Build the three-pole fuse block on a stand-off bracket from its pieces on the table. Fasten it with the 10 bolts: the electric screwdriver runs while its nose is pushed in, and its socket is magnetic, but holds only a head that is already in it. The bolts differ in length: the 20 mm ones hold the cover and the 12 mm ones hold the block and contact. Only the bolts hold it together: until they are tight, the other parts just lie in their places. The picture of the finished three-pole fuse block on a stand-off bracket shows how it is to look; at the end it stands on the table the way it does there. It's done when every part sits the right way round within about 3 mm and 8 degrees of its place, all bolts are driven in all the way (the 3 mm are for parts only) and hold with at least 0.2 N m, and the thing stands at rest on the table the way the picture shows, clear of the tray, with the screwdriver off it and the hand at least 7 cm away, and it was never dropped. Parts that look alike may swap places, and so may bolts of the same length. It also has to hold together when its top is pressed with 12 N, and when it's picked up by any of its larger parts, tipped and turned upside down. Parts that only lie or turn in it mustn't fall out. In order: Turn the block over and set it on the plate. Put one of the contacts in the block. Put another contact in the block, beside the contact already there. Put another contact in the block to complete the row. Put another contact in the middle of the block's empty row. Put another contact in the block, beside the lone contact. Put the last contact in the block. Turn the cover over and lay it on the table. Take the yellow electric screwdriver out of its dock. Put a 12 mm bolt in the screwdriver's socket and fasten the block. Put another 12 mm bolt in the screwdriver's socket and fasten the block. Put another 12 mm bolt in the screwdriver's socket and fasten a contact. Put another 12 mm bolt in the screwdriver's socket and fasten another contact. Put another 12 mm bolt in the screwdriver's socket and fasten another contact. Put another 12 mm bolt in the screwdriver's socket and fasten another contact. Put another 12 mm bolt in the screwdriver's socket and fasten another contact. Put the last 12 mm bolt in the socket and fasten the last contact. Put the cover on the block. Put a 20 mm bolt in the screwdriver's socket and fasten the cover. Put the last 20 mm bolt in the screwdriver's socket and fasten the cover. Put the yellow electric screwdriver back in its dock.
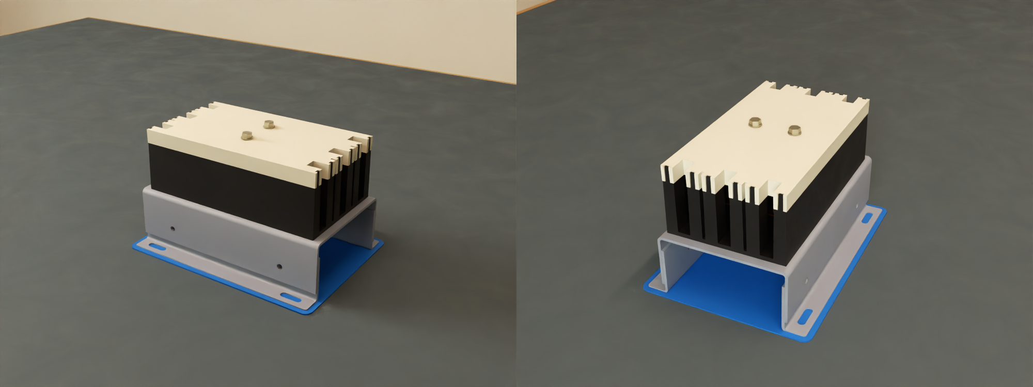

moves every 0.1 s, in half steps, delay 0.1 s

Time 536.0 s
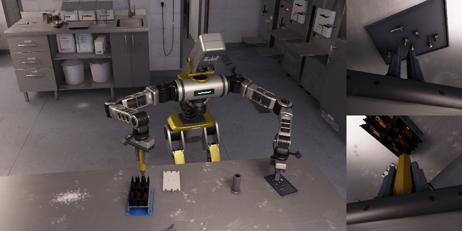C529 R464726547499600499417500556030e425690605 L628769566500600500488500401012e644705636

R502440500 L514502478500430500500
R502448500 L514502478500432500500
R500460500 L514502480500440500500
R500470500 L511500484498450500500
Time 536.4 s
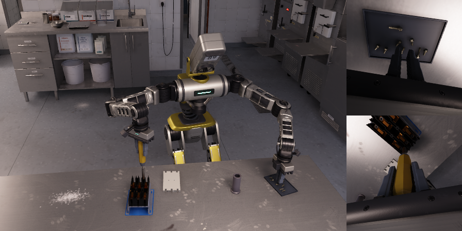C529 R464714547500600499417500556030e427687603 L631769562499600500537500407012e641706632

R500480500e502488498 L508500487498460500500
L506502491500470500500
L503502494500482500500
hold
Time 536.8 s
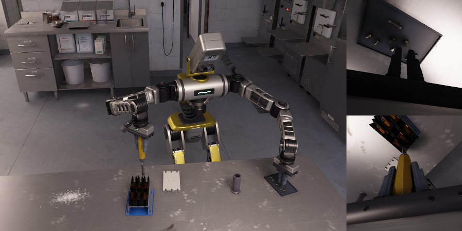C529 R464711547500600499417500556030e428686602 L633769559499600500561500421012e639706631

hold
hold
hold
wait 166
R506492501 L504504503
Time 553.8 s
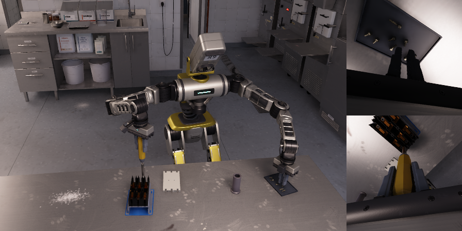C529 R464711547500600499417500556030e427686602 L633769559500600499562500421012e639706631

R525478507e507482495 L512514510500498500500
R546464513e514466490 L519524516
R568454519e523454486 L516526513
R580452521e530448483 L507520505
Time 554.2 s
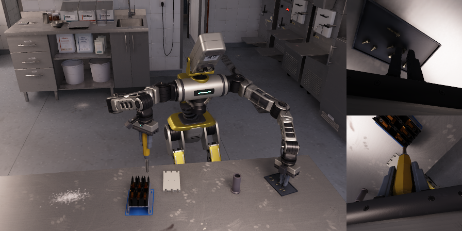C529 R473705549500600499417500556030e431680600 L636774561500600499562500422012e641708633

R589460523e536444482 L504514503
R595470526e539442485 L502510502
R597480528
R597488528e547466478 L500502500500500498488
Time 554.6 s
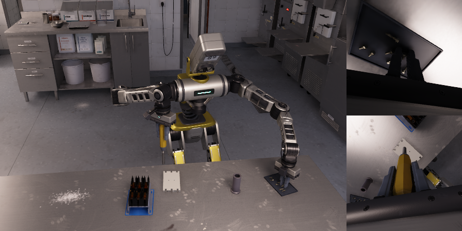C529 R492698555499600499417500556030e439668596 L636776562500600499562500422012e641709633

R597500526
R593508523
R586518520
R575524514
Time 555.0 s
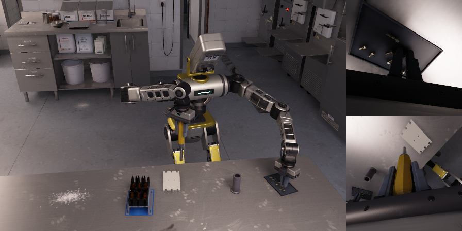C529 R512700560499600499417500556030e450665591 L636776562500600500562500422008e641709633

R559526511
R543524508
R529518507
R520510504
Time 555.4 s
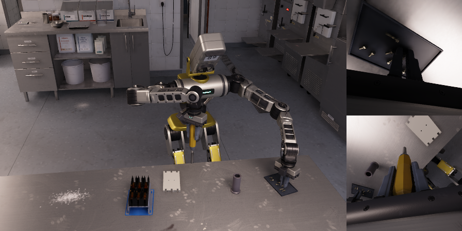C529 R522706562500600500417500556030e457665587 L636776562500600500562500422008e641709633

R512506502
R508504501
hold
hold
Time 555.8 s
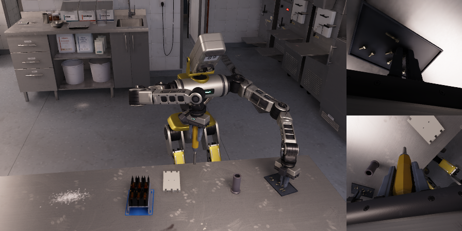C529 R524707562500600500417500556030e458665587 L636776562500600500562500422008e641709633

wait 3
L504498501
L510488500
L516486501
L514496501
L510508502
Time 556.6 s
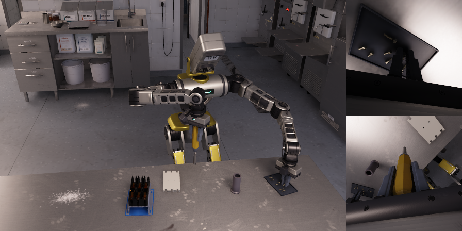C529 R524707562500600500417500556030e458665587 L638774562500600500562499422008e641708633

L504510501
L500508500
hold
L500502502502500500514
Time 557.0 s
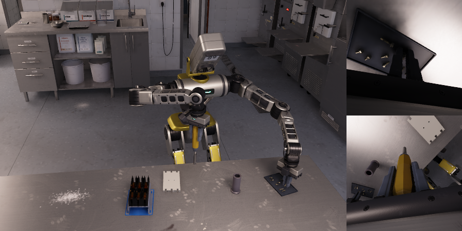C529 R524707562500600500417500556030e458665587 L639776562500600500562499422008e641708633

L500500502500500500504
L498500500500500500500
L495500493
L490500490
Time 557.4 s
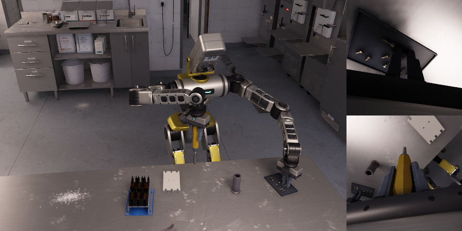C529 R524707562500600500417500556030e458665587 L639776562500600500562500422012e640708633

L488500490
L490500490
L493500493
L496500497
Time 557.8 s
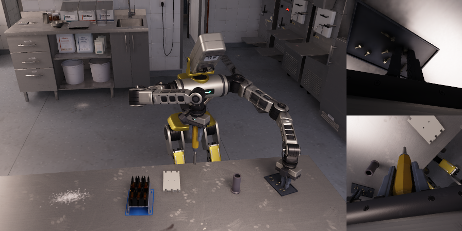C529 R524707562500600500417500556030e458665587 L637776560500600500562500422012e638708631

L496502499
hold
hold
L500502500500500500488
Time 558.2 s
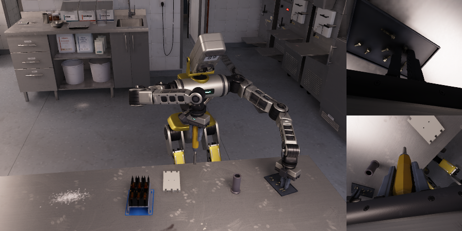C529 R524707562500600500417500556030e458665587 L636776560500600500562500422012e638709631

hold
L500502500
hold
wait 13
R500508500 L495486503500504502500
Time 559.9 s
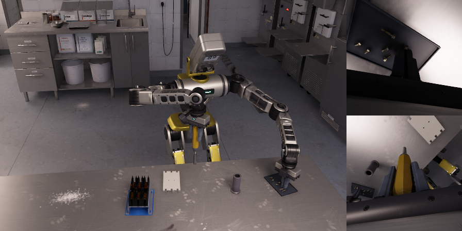C529 R524707562500600500417500556030e458665587 L636776559500600500562500422003e638709631

R500522500 L487464506499508504500
R500524500 L462460517496526509500
R500518500 L431474534491548517500
R500510500 L412490547488562522500
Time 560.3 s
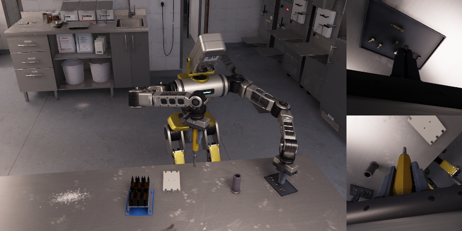C529 R524711562500600500417500556030e457667586 L630770562495600498551501414003e642707633

L408494548486566522500
L408494544482568521500
L410490536478568522500
L411490528474568522500
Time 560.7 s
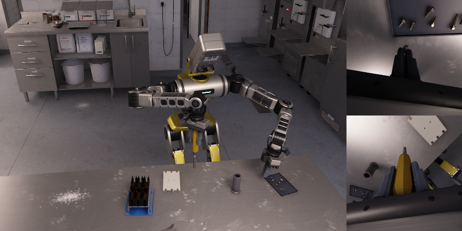C529 R524712562500600500417500556030e457668586 L608768573475597491498491400003e649710644

L414490523470568519500
L417490517466566518500
L419490511464564518500
L419492509463562515500
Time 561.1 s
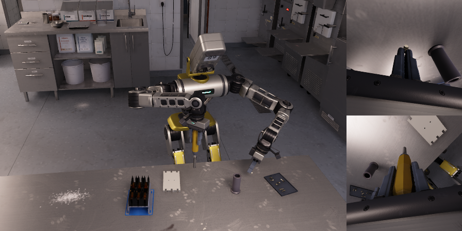C529 R524712562500600500417500556030e457668586 L590765577457589486455465418003e650714647

L421490508459560515500
L424490506455558514500
L426490507453556514500e492520501
L426488503449554513500
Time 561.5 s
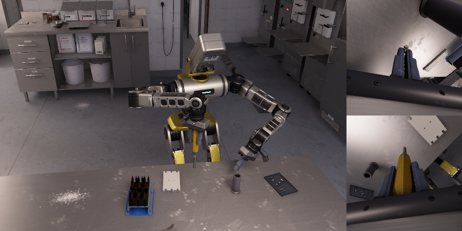C529 R524712562500600500417500556030e457668586 L574763578441578481432439460003e648719648

L427488497447554511500
L428488495445550510500
L432488494443548510500
L432488492439544509500
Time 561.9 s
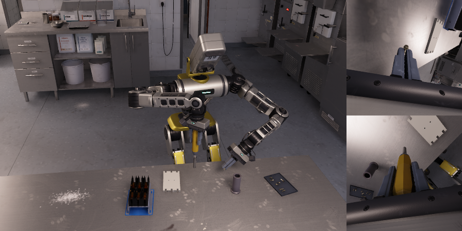C529 R524712562500600500417500556030e457668586 L558761577427564477432428514003e644725646

L433488490437542509500
L435486486436538506500
L439486481434536506500
L442488471432534506500
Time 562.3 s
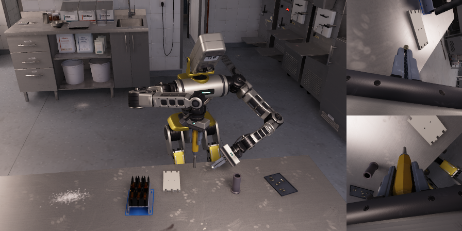C529 R524712562500600500417500556030e457668586 L544758574416548473447443563003e637733644

L445488466431530508500
L450488462432526506500
L455488459434522504500
L456490461444516504500
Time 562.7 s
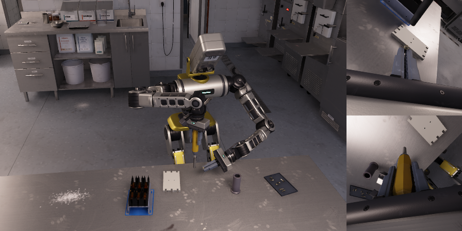C529 R524712562500600500417500556030e457668586 L533755566409530472465481592003e624741641

L456496465459512503500
L462502475475506502500
L470504486490502500500
L479504494
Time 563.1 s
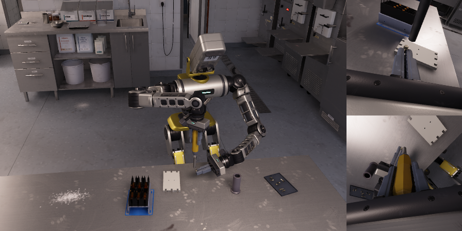C529 R524712562500600500417500556030e457668586 L525755561407522472471499596003e614744638

L485504495
hold
L498500500
hold
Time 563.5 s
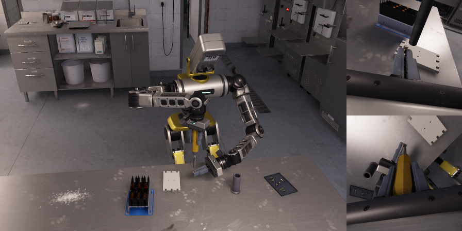C529 R524712562500600500417500556030e457668586 L523756560407523471471499596003e612744637

hold
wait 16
R497502495
R492510486
R492514486
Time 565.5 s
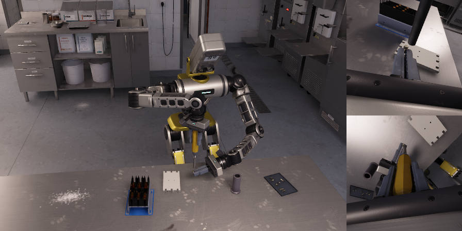C529 R524713561500600499417500556030e457668586 L523756560407523471471500596003e613744637

R495512493
R498508500
R500506500e498496502
R500504500500506500500
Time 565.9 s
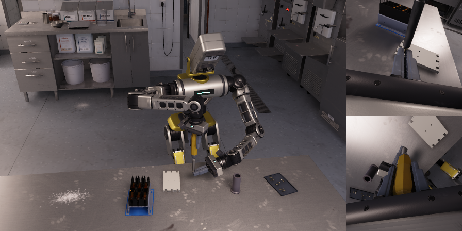C529 R523715560500600500417500556030e456669586 L523756560407523471471499596003e613744637

R500500500500514500500
R500500502500524500500
R500500500500534500500
R500500500500538500500
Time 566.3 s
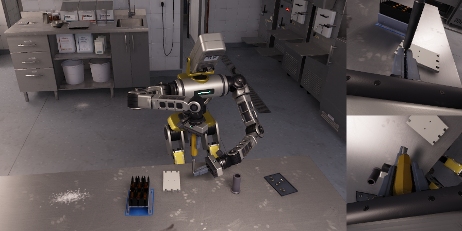C529 R523716560500600500428500570030e456669586 L523756560407522471471500596003e612744637

R500498500500538500500
R500498502498540500500
R500498502498540500500
R500498500500538500500
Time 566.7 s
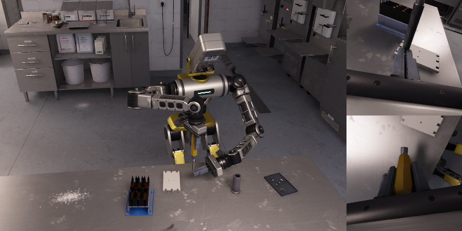C529 R523716560500600500451500587030e456668587 L523756560407523471471500596002e612744637

R500498498500538500500
R500498500500540500500
R500496500498540500500
R498498500498538500500
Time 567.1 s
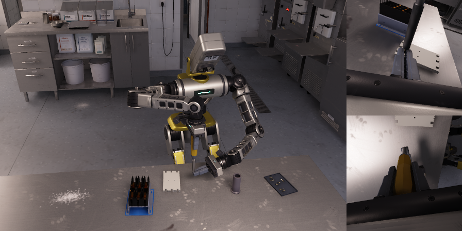C529 R523716560499600500479500598030e456667587 L523756560407523471471500596002e612744637

R498498500500538500500
R500498500500538500500e499490504
R500498500498538500500
R500498500498516500500
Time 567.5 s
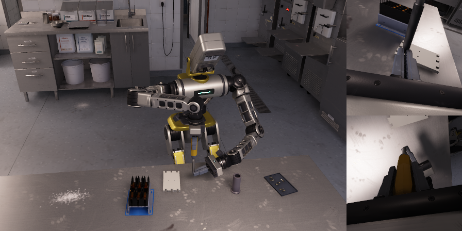C529 R523716560500600500507500600030e456666587 L523756560407523471471500596003e612744637

R500498500498484500500
R500498500498466500500
R500500500498460500500
R500500500500460500500
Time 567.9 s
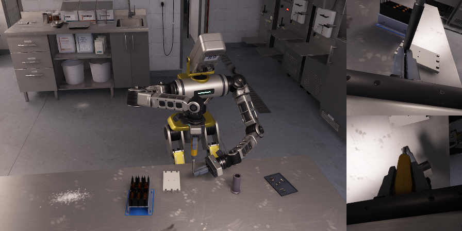C529 R523716560500600500493500600030e456666587 L523756560407523471470499596003e612744637

R500500498500462500500
R500498498500472500500
R500498500
R500498500498498500500
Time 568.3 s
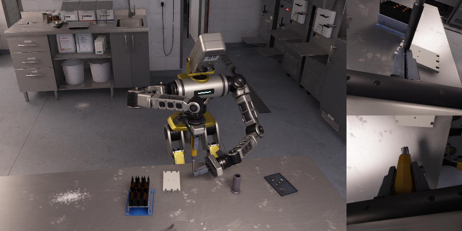C529 R523716560500600500469500595030e456667587 L523756560407523471471499596002e612744637

hold
hold
hold
hold
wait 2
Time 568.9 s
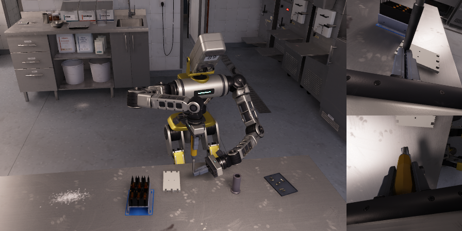C529 R523716560500600500469500595030e456667587 L523756560407523471470500596002e612744637

hold
hold
L500500500500500500514
L500500500500500500513
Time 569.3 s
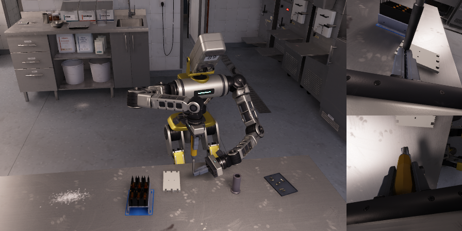C529 R523716560500600500469500595030e456667587 L523756560407523471470499596010e612744637

hold
hold
hold
hold
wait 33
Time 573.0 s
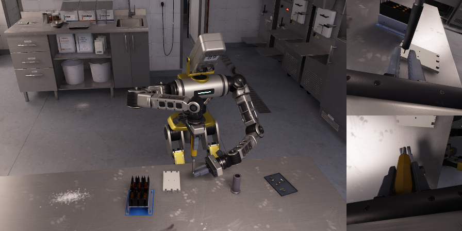C529 R523716560500600500469500595030e456667587 L523756560407523471470499596015e612744637

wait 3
L504500503
R490484498 L523496508
R474468495 L548490513500500498500
R445470490500500500500 L573482513501502486500
R417484485 L590476510503502472496
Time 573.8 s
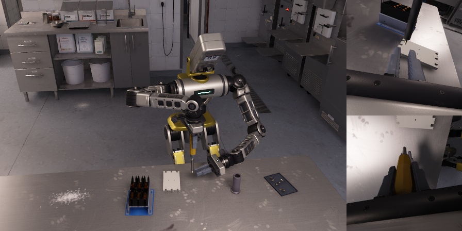C529 R519712559500600500469500595030e452667589 L530754562407524471470500596015e620742639

R402492482 L599478504507502465500
R402490482 L602484500507504461500
R406488483e447510535 L604492501508504459500
R406488481 L606502499508504457500
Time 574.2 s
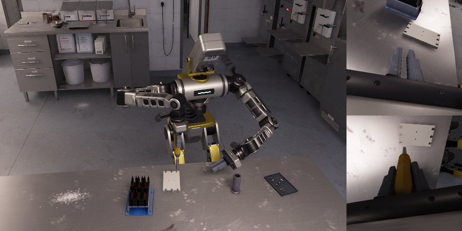C529 R498710555500600500469500595030e438670596 L551750563417549475473504596011e635728638

R404490480 L606508499508504457500
R404490480 L608510500508504459500
R406492481 L610512500508506459500
R406492481 L610514498510506457500
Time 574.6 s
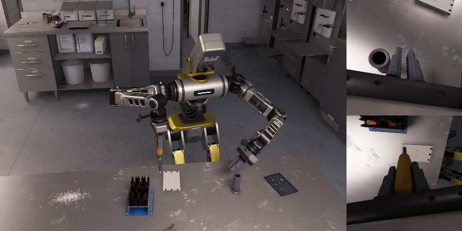C529 R478708551500600500469500595030e430674603 L574752563435574480477506597011e642717638

R410494481 L610518500510506457500
R419494485 L609522502510506459500
R433496488 L609526502510506459500
R445500488e490500512 L608528501510506459500
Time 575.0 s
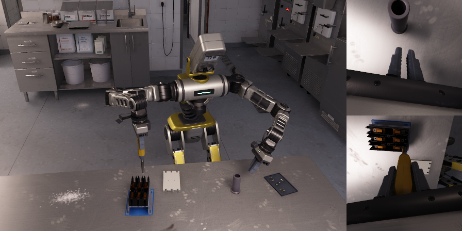C529 R459708548500600500469500595030e425677607 L598756563460591488483506598011e644710637

R467510494 L601534502509506461500
R488516498 L593538503508504465500
R498518500 L579538502507504471500
R500512500 L565532502506504477500
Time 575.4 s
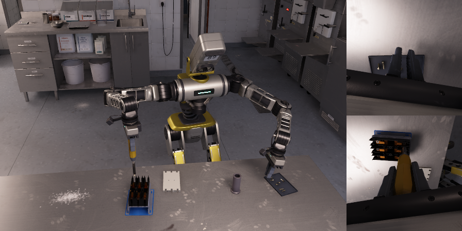C529 R453710546500600499469500595030e424678609 L619764563486599495488503599011e643707636

R500506500 L546524502505502483500
L534518502505502487500
L522512500
L514506501501500494500
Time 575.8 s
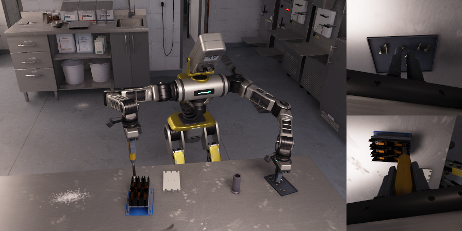C529 R453712546500600500469500595030e423678609 L629769563498600500491500600011e642707634

L508504501
hold
L500500500
hold
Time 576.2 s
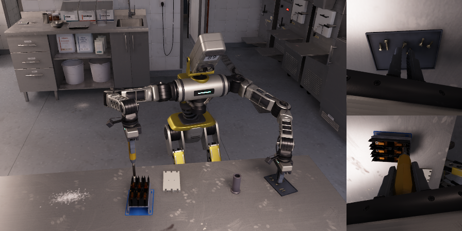C529 R453712546500600500469500595030e423678609 L630769563500600500490500600011e642707634

hold
hold
hold
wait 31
R500506500
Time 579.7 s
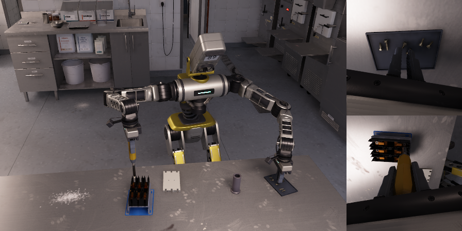C529 R453712546500600500469500595030e423678609 L630769563500600500490500600011e642707634

R496520499
R494528501
R496524501
R498516502
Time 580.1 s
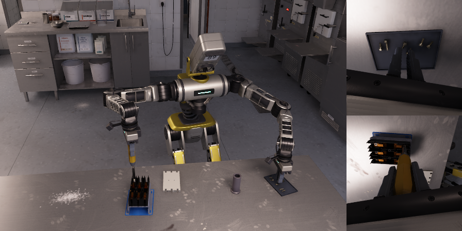C529 R452717546500600499469500595030e422680610 L630769563500600500490500600011e642707634

R500510500
R500506500
R500502500
R500502500
